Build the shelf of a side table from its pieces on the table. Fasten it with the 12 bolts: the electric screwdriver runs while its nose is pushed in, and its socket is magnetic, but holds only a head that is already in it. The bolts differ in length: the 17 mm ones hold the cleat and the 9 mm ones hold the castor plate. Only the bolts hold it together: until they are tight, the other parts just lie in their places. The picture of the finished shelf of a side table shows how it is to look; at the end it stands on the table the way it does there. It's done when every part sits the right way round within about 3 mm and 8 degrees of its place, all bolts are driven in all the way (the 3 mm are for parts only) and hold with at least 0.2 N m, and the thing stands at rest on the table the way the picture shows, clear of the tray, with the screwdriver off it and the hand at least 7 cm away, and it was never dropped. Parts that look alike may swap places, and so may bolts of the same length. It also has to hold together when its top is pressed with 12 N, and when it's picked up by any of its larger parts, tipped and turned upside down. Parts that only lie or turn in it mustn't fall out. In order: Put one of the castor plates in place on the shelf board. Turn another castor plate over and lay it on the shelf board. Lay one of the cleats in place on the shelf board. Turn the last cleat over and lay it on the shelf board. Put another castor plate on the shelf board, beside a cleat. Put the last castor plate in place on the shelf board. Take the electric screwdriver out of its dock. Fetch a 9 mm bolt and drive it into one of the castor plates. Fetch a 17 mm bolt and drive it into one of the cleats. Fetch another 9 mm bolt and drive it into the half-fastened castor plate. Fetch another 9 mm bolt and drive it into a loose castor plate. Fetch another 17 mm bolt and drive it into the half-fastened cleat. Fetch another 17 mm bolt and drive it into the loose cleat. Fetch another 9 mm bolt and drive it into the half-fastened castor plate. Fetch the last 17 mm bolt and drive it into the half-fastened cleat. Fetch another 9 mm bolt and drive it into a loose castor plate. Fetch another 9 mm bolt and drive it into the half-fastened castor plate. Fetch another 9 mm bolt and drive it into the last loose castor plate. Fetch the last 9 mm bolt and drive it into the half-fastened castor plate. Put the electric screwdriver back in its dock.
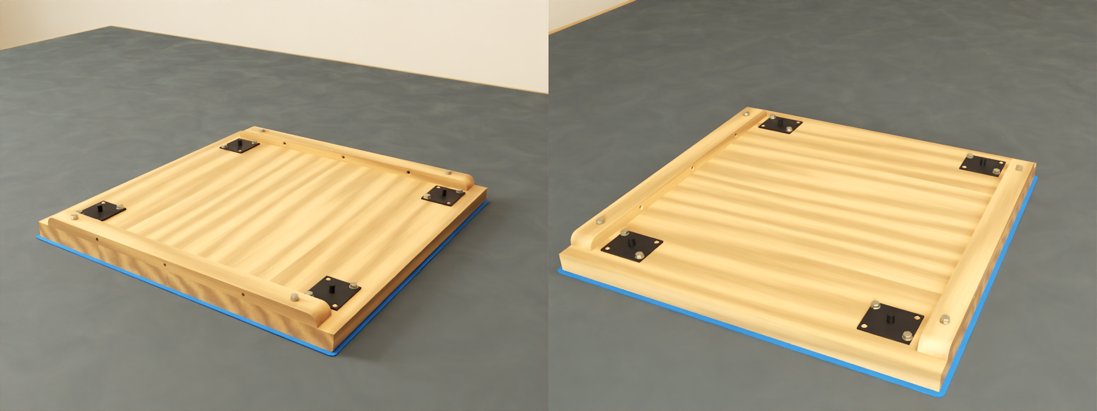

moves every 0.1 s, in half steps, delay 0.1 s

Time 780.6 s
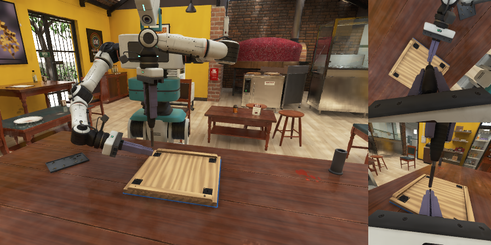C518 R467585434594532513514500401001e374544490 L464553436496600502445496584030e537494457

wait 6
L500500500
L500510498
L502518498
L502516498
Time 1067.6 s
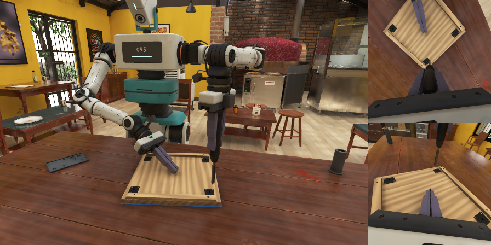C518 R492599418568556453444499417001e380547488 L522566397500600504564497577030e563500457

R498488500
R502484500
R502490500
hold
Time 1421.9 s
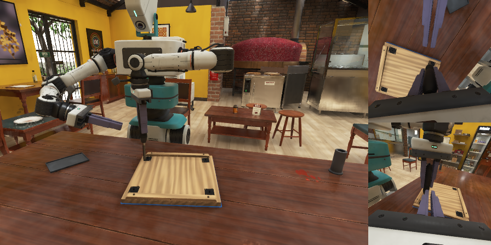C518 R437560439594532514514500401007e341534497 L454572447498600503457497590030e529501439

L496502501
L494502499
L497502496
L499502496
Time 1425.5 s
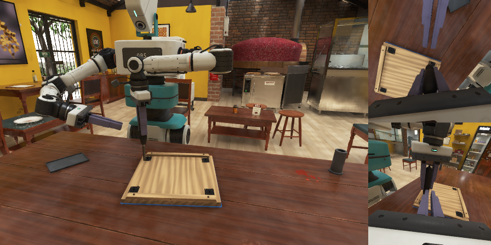C518 R437560439594532514514500401007e341534497 L454574447498600503456496590030e528502439

L500512500
hold
L502512500
hold
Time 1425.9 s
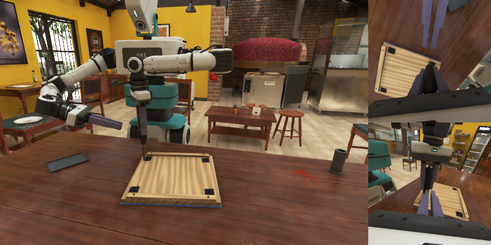C518 R437560440594532514514500401007e341534497 L454574447498600503457497590030e528502439

hold
hold
hold
hold
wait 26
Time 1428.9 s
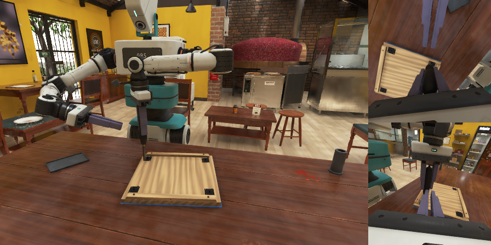C518 R437560440594532514514500401007e341534497 L454574447498600503457497590030e529502439

hold
hold
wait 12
L502508498
L500500498
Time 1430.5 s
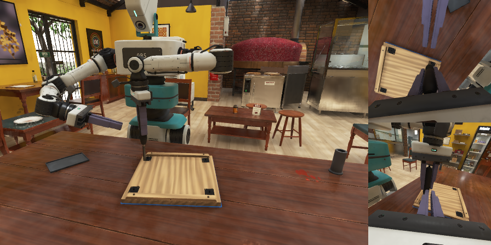C518 R437560440594532514514500401007e341534497 L454574447498600503457497590030e529502439

L500486498
L500472498
L500450498
L498432498
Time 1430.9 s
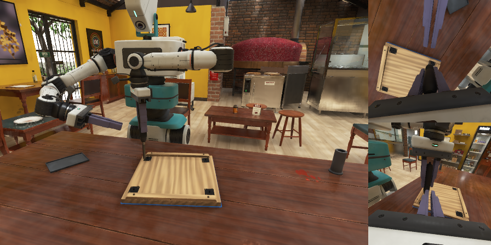C518 R437560439594532514514500401007e341534497 L454569447498600503457496590030e529501439

L498420498
L500412500
L500414502
L498424502
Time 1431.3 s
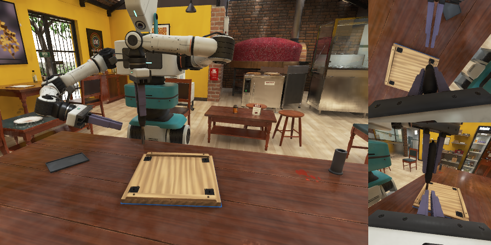C518 R437560439594532514514500401007e341534497 L454551447498600503457497590030e529492439

L498442500
L498462500
L498480500
L500492500
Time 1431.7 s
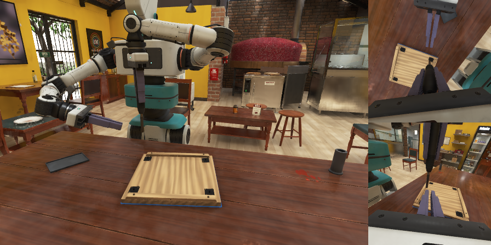C518 R437560439594532514514500401007e341534497 L453540447498600503457497590030e527486440

hold
hold
hold
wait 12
B496500500
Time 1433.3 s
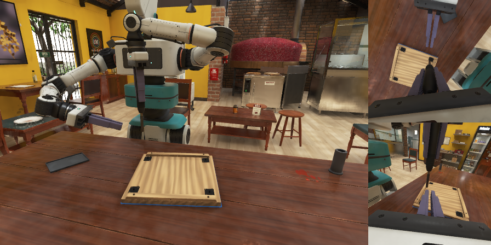C518 R437560439594532514514500401007e341534497 L453540447498600503457497590030e527486440

B484500500
B468500501
R503496506 B456500501
B453500501
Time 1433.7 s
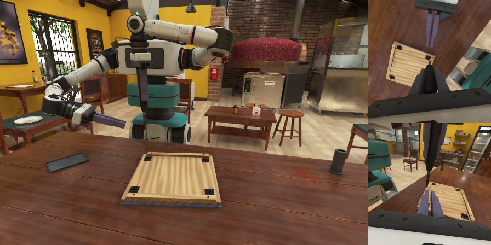C518 R440560448594532514515500401007e343534503 L456540456498600503457496590030e529486447

B458500501
B470500501
R498502498 B487500500
R499502496 B499500503
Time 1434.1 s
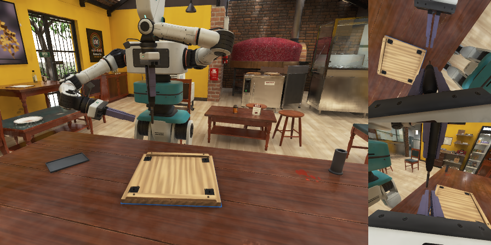C518 R444560465594532514515499401007e347534521 L460540473498600502457497590030e534486465

R503504493 L503500495502498500500 B503500509
R512502498500496500500 L512498500502496500500 B502500516
R520498500500494500500 L519498503500496500500 B500500522
R522498498500494500500 L519498503500494500500 B499500529
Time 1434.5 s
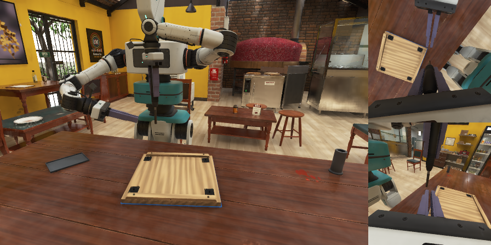C518 R449560463593532519520500402007e350534517 L465540472498600503452496588030e538486467

R520500498500494500500 L518498501500494500500 B499500536
R522500498500494500500 L521498502500494500500 B500500542
R522500500500494500500 L521498502500494500500 B500500547
R518500501498494500500 L517498503500496500500 B500500552
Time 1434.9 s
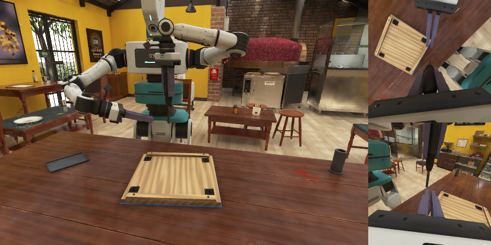C518 R466560463589531534536500407007e361534502 L480540473498600503438496578030e552486478

R516500501498496500500 L515498505500496500500 B500500558
R519500503500496500500 L515498505500494500500 B500500563
R517500503500496502500 L515498505 B500500567
R515500503 L513498506500496500500 B500500570
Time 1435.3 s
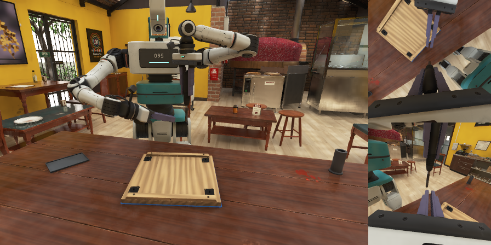C518 R489560466579532553556500417007e378534483 L500540480497600502422496563030e570487498

R511500504500498500500 L509498506 B500500573
R511500504500496500500 L507498507500498498500 B500500576
R509500504 L507498507500496498500 B500500579
R507500505500498500500 L507498505 B500500581
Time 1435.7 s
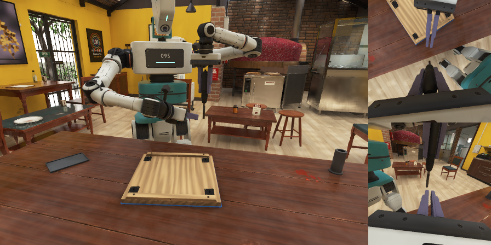C518 R514560477562532571575500434007e403534466 L521540493497600501409497541030e584487526

R507500505 L505498505 B500500581
R505498503 L503498504 B500500582
R500500502 L500498502500498500500 B500500582
R500500502 L500498502 B500500581
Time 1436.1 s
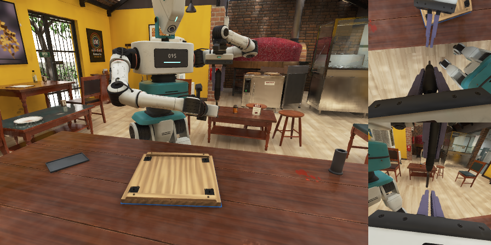C518 R536560494541532585590500456007e432534455 L538540511497600500401497516030e591487560

R500500500 L500498500 B500500580
R498500498 L500498498 B500500579
R497500496 L497498496500502500500 B500500577
R497500494 L497498494 B500500573
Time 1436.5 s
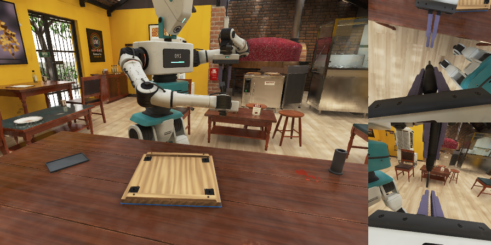C518 R551560514519532593598500480007e460534451 L550540532497600499401497490030e588487592

R497498492500502500500 L497498492500502500500 B500500570
R494498491500504498500 L496498491500504500500 B500500566
R494500491500504498500 L496498491 B500500562
R496500487500504500500 L498498488500502500500 B500500557
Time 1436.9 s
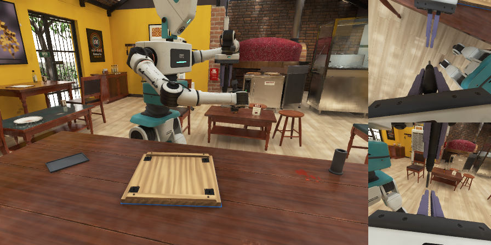C518 R559560533501532595600499499007e484534452 L554540550497600499404497471030e579487618

R496500487500504500500 L499498486500504500500 B500500553
R495500485500504500500 L498498486500504500500 B500500547
R495500483500506500500 L497498484500504500500 B500500541
R495500483500506500500 L499498482500506500500 B500500535
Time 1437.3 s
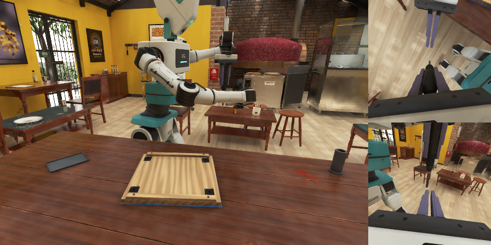C518 R563560546489532594599500512007e500534455 L556540562497600498409497459030e570487634

R496500480500506500500 L499498482500506500500 B500500529
R496500480500504500500 L501498482500506500500 B500500522
R496500478500504500500 L501498482500506500500 B500500515
R496500478500506500500 L498498480500506500500 B500500509
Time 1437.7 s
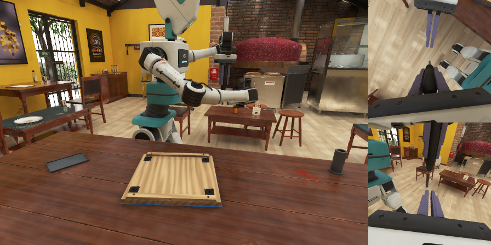C518 R563560550485532593599500516007e506535455 L556540566497600498410496456030e564487639

R496500478500506500500 L498498480500506500500 B502500503
R497500482500506500500 L499498482 B511500500
R498500486 L501498486500502500500 B524500499
R500502490 L504500491500502500500 B538500499
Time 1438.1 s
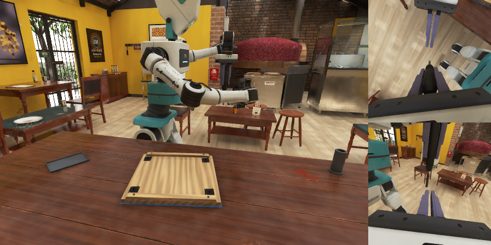C518 R565560546488533594599499512007e506534451 L558540562497600498409497458030e566486636

B549500500
B556500500
L502498500 B559500500
B558500499
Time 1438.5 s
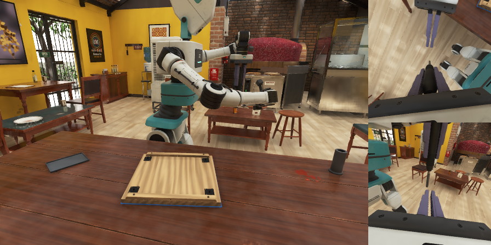C518 R587560539488532594599500512007e524534445 L580540555497600498409497459030e586486630

B553500499
R498498500500502500500 B545500500
R498498500 B534500500
B521500500
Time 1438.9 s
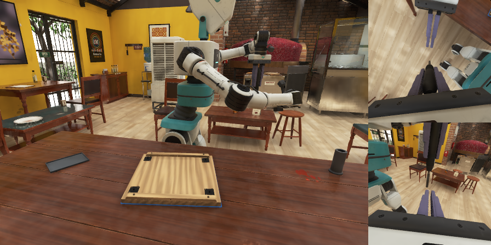C518 R609560532489532594599500512007e547534438 L602540549497600498409497459030e609486623

B507500499
R496498501 L496496499500502500500 B499500495
R495498493500502500500 L497496492 B498500487
R497500482502504500500 L499498484500504500500 B500500479
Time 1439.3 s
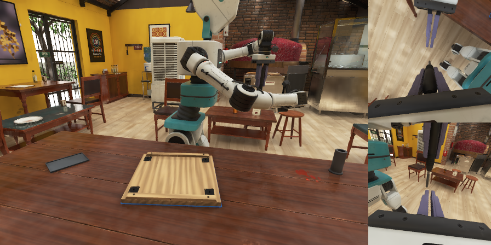C518 R611560530490532594599500510007e551534437 L605540547497600498408496461030e614486620

R496502476502506500500 L500500478500506500500 B501500470
R493500475500508500500 L498498476500508500500 B501500462
R489498475500508500500e476490478 L496498476500508500500 B500500455
R490500477500506500500 L494498477500506498500 B500500448
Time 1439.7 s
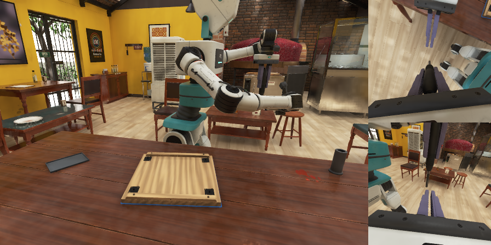C518 R607560515505532595600500495007e536534430 L603540532496600499403496475030e620486607

R490500479500506500500 L494498479500506498500 B500500442
R491498481500506500500 L494498481500506500500 B501500437
R491500483500506500500 L493498483500506500500 B500500432
R489500486500504500500 L493498485e496492489 B500501427
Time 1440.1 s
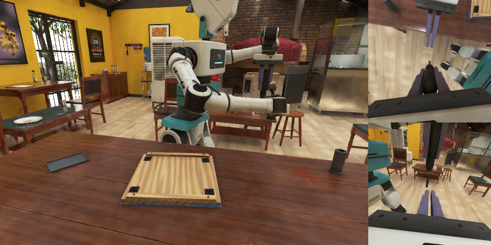C518 R596560494527532591596499472007e508533425 L596540511497600500400497498030e627486581

R488500488500502500500 L492498489498504500500 B500501424
R490500492500502500500 L494496491 B500500422
R493500493502502500500 L495498493500502500500 B500499421
R493498495502502500500 L495498495 B500500421
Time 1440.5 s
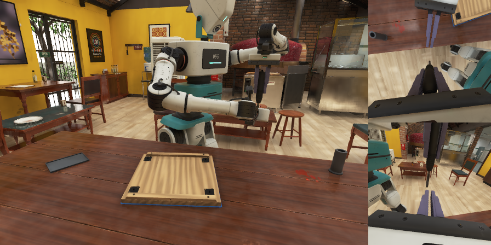C518 R578560473550532581585499448007e475532429 L582540490496600500403496525030e630485551

L498498498500502500500 B500500421
R502500502 B500500422
B500500424
R504500501 L502498502500498500500 B500500427
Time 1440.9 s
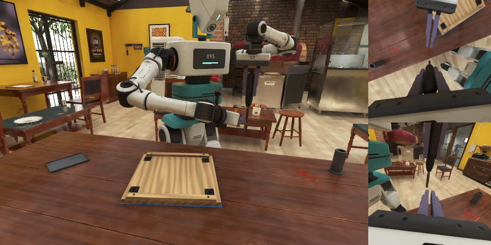C518 R556560459568532566569500428007e445532442 L565540474497600502413496548030e625485521

R507500505498498500500 L505498505 B500500432
R511500506498496500500 L509498506498496500500 B500500437
R515500505500496500500 L514498508498496500500 B500500442
R515500503500496500500 L516498507500496500500 B500500448
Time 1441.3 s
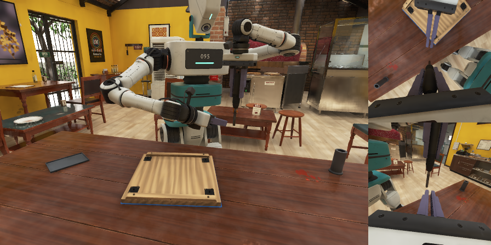C518 R537560452580532551554499416007e424532458 L549540466497600502423497564030e617485499

R517500505500494500500 L516498507502496500500 B500500455
R519500505500494500500 L518498507500494500500 B500500462
R523500504500494500500 L519498507500494500500 B500500470
R525500504500494500500 L522498508500494500500 B500500478
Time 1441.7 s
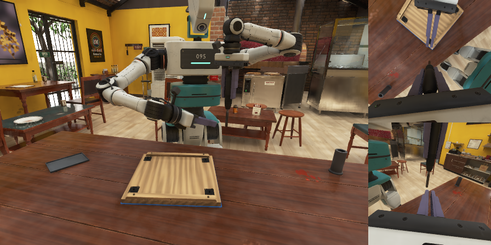C518 R528560450584532544546499411007e416533469 L541540463497600502429497571030e612486486

R525500506500492500500 L522498508500492500500 B500500487
R527500505500492500500 L522498508500492500500 B500500495
R525500504500494500500 L522498508500494500500
R519500503500496500500 L518498507500496500500
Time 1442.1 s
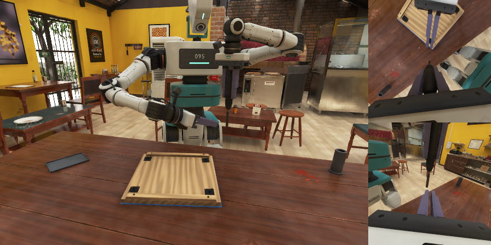C518 R530560451583532546549499413007e418534470 L542540463497600502428497569030e613486484

R511498502 L509498504500496500500
R504500501500498500500
L500498502
L502498500
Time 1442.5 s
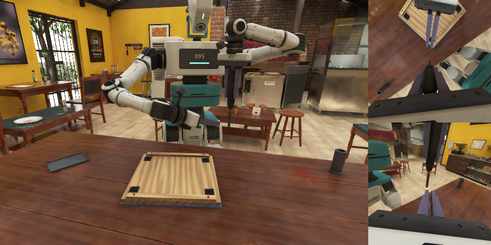C518 R532560451582532548551499414007e422534468 L544540464497600502426497568030e615486485

L502498500
hold
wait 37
L506498499
L515500495
